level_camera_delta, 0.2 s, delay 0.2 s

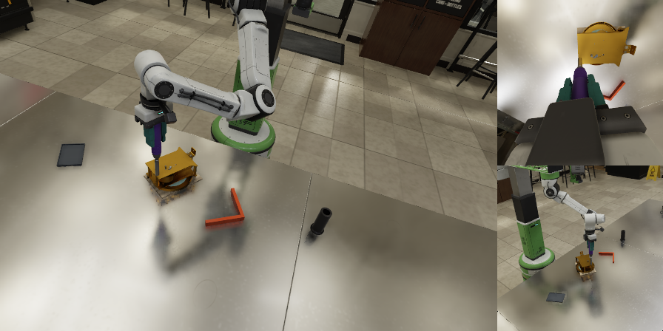R -174 613 720, 0 100 0, 63 0 77, 30. Base. Camera 846, 12 68 73, 99 -17 0

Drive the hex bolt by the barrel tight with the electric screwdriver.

R500505502499500500471 B500500500
